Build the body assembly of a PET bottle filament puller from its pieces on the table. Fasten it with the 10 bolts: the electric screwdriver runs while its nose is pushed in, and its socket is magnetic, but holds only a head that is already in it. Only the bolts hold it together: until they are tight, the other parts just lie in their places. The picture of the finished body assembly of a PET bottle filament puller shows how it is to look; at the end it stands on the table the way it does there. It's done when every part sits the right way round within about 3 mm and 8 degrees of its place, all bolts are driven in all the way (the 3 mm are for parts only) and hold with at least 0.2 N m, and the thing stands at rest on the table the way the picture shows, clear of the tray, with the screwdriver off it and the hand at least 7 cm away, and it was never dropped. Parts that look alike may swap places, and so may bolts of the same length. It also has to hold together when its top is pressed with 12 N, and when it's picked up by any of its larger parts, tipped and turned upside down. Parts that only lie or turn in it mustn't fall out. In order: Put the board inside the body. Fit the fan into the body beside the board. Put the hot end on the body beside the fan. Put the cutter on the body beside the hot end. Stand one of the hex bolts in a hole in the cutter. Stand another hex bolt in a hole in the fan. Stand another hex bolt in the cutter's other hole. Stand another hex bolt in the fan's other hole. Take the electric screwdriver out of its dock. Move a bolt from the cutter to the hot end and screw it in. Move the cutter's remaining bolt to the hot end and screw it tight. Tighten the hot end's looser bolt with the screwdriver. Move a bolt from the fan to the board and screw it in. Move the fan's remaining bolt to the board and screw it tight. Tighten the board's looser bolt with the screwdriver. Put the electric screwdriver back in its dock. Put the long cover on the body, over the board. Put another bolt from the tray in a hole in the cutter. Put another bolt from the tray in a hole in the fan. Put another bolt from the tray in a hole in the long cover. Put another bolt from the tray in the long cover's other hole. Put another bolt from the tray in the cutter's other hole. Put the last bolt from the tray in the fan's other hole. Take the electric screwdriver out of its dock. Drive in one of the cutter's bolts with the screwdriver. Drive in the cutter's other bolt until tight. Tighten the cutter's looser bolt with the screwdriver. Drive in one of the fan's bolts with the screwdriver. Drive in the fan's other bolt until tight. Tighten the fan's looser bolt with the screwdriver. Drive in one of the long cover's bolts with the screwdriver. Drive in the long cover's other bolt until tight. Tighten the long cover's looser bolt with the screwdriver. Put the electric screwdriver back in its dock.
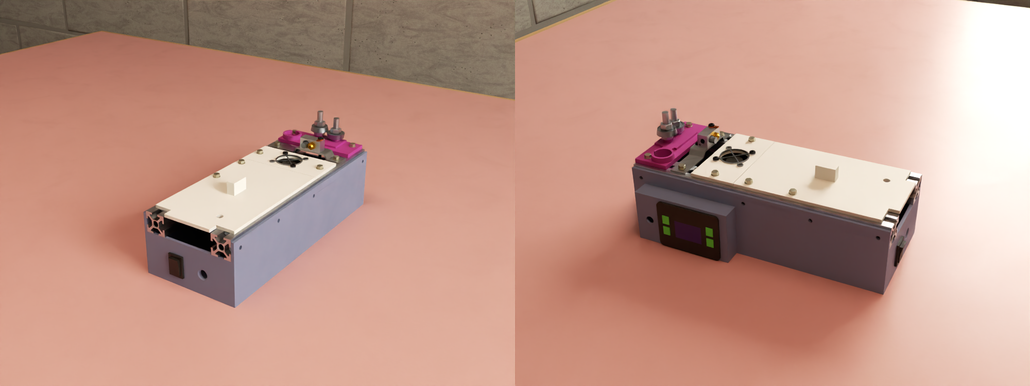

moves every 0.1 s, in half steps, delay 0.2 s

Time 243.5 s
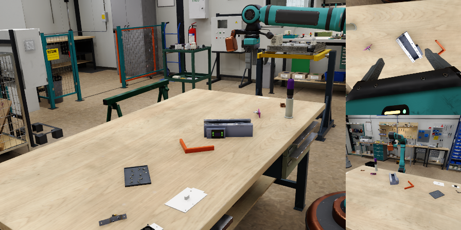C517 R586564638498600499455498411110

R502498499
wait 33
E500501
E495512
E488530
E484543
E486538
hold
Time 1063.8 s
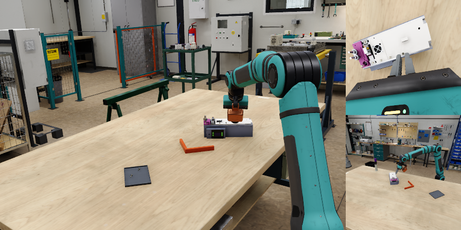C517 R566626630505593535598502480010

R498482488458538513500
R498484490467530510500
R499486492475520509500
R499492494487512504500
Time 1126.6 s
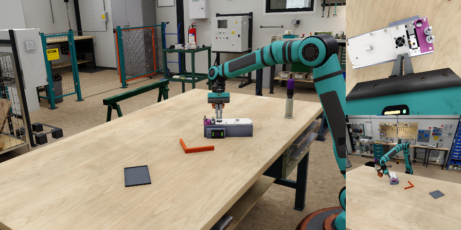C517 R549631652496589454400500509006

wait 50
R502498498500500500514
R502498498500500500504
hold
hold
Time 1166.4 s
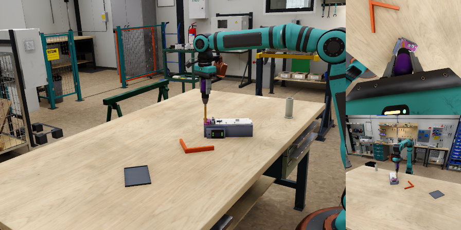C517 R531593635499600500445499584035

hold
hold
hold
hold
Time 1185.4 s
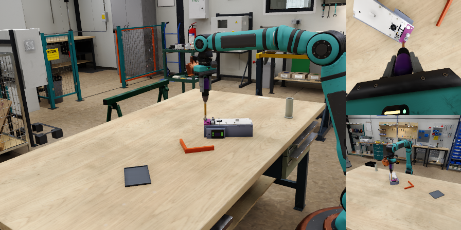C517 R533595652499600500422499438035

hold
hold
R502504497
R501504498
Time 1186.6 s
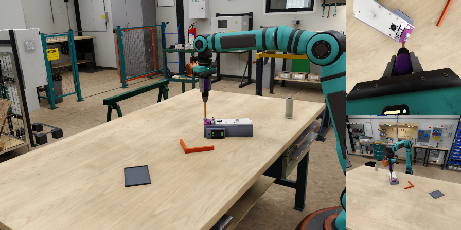C517 R533595652499600500422499438035

hold
R500504497
hold
hold
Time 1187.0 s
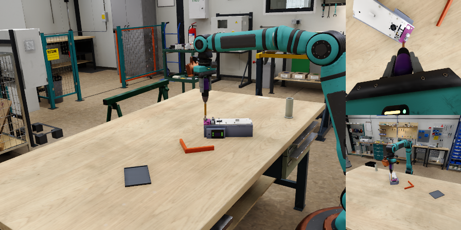C517 R533595652499600500422499438035

hold
hold
hold
R501504498
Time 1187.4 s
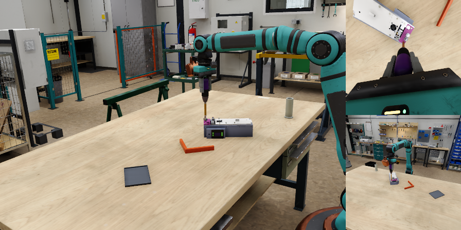C517 R533595652500600500422500438035

hold
hold
hold
hold
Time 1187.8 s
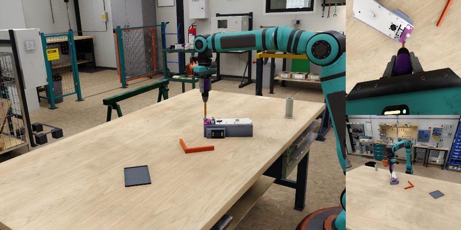C517 R533595652499600500422499438035

hold
hold
hold
hold
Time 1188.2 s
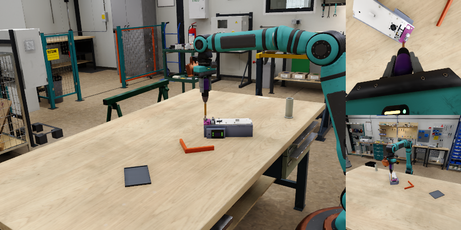C517 R533595652499600500422499438035

hold
hold
hold
hold
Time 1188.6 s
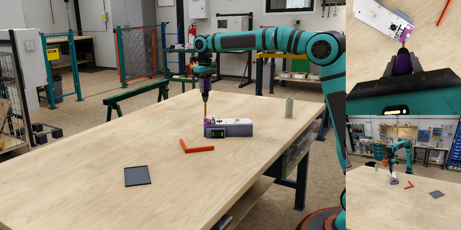C517 R533595652499600500422499438035

hold
hold
hold
hold
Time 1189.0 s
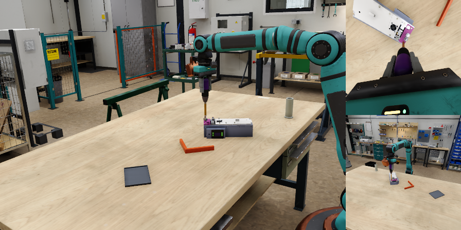C517 R533595652499600500422499438035

hold
hold
hold
hold
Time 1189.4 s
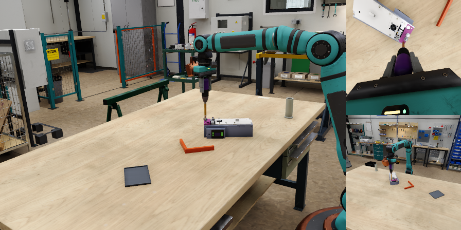C517 R533595652499600500422499438035

hold
hold
hold
hold
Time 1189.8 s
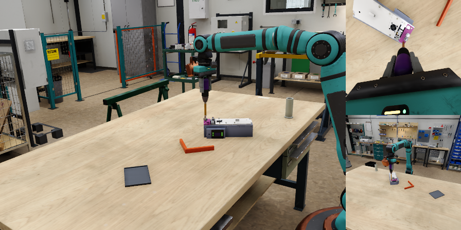C517 R533595652499600500422499438035

hold
hold
hold
hold
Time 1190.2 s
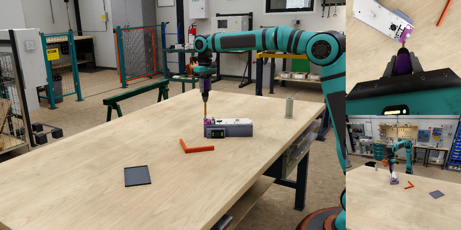C517 R533595652499600500422499438035

hold
hold
hold
hold
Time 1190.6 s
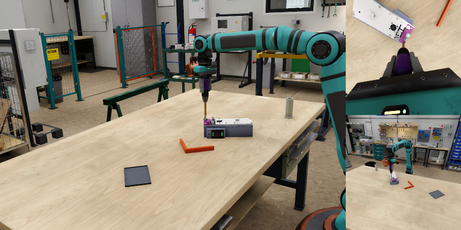C517 R533595652499600500422499438035

hold
hold
hold
hold
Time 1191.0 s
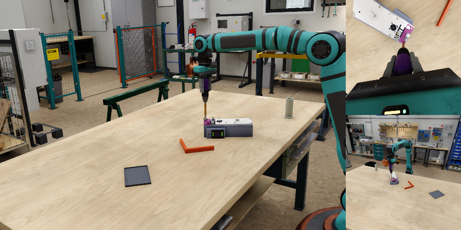C517 R533595652499600500422499438035

hold
hold
hold
hold
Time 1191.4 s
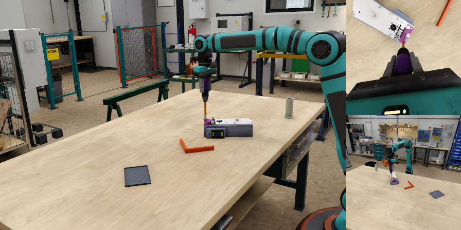C517 R533595652499600500422499438035

hold
hold
hold
hold
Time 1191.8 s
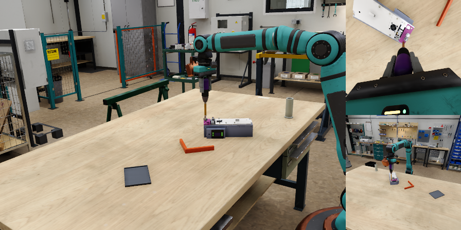C517 R533595652499600500422499438035

hold
hold
hold
hold
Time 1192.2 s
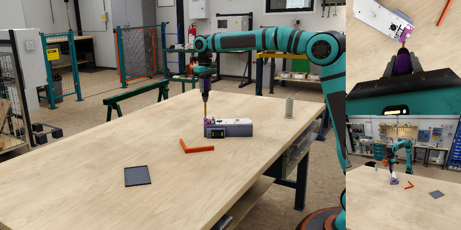C517 R533595652499600500422499438035

R501502498
R501498498
R501496498499498502500
R501496498500494500500
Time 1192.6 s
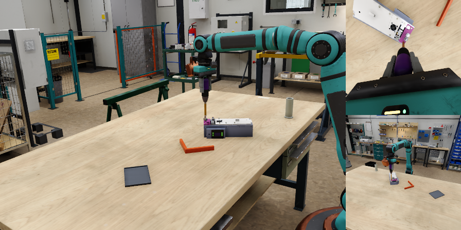C517 R533595652499600500422499438035

R500472497500494500500
R500428497
R504406498500496500500
R514414499500494500500
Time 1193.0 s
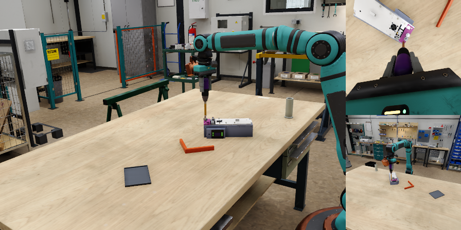C517 R533594652500600499423499436035

R528452498500488500500
R548484496498482499500
R566506492500474497500
R576522489500470497500
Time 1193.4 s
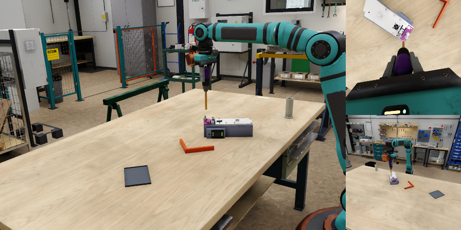C517 R534581652500600499426499433035

R568530489500474497500
R547534493499482499500
R523526494
R508516497
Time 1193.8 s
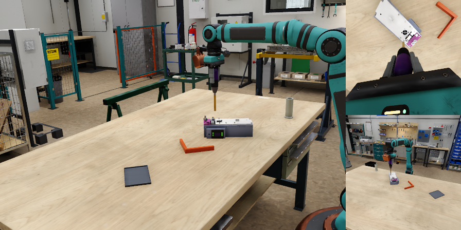C517 R546585651501600499437500422035

hold
hold
hold
hold
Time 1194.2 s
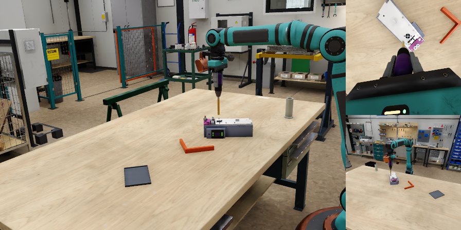C517 R549589651501600499440500420035

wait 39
R502498499
R503510498
R504518499
R504518499
R503512498
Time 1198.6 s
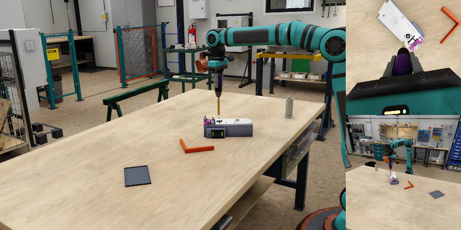C517 R549590651501600499440500420035

R502508496
R502504496
R500500497
hold
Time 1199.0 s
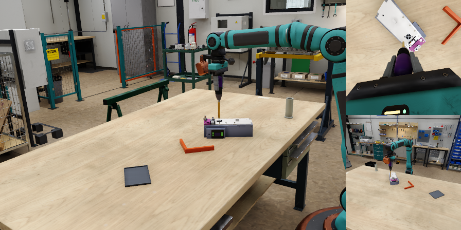C517 R549593651501600499440500420035

R500496497
hold
hold
hold
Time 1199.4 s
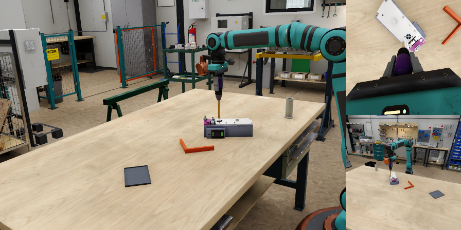C517 R549593651501600499440500420035

hold
hold
hold
hold
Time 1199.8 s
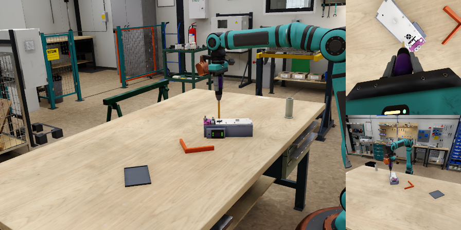C517 R549593651501600499440500420035

R500496497
hold
hold
hold
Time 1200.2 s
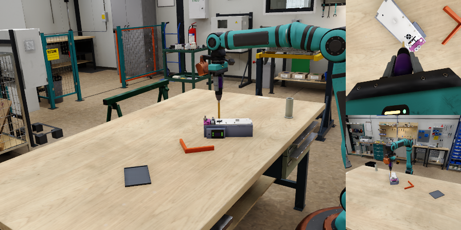C517 R549593651501600499440500420035

hold
hold
hold
hold
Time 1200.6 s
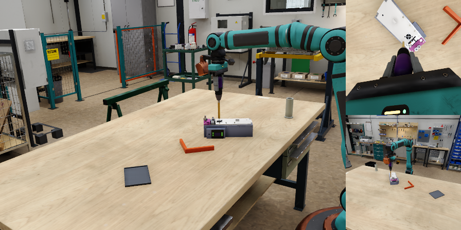C517 R549593651501600499440500420035

hold
R500494497
R500492497
hold
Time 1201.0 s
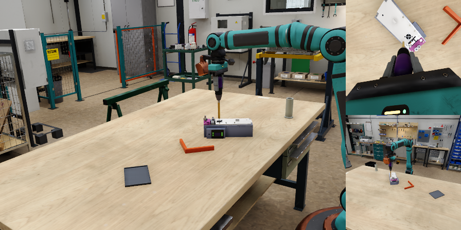C517 R549593651501600499440500420035

R500494497
hold
R500498497
R500498497
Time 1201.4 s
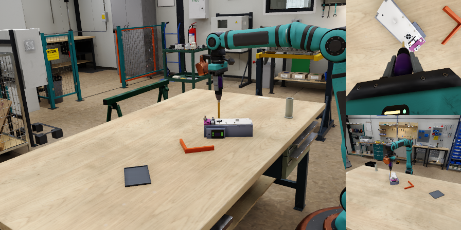C517 R549593651501600499440500420035

R500500497
hold
hold
hold
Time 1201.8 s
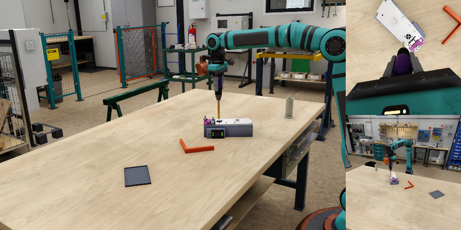C517 R549594651501600499440500420035

hold
hold
hold
hold
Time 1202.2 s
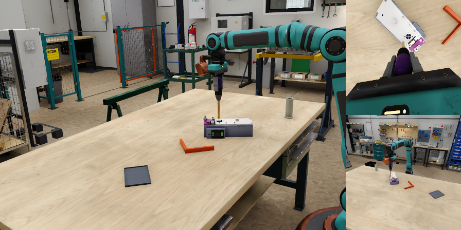C517 R549594651501600499440500420035

hold
hold
hold
hold
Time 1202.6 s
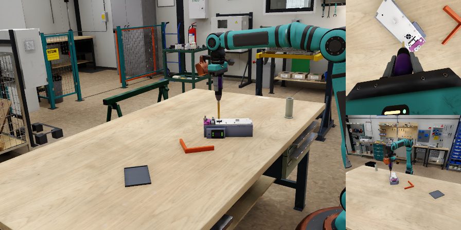C517 R549594651501600499440500420035

hold
R500500497
R500502497
R502504496
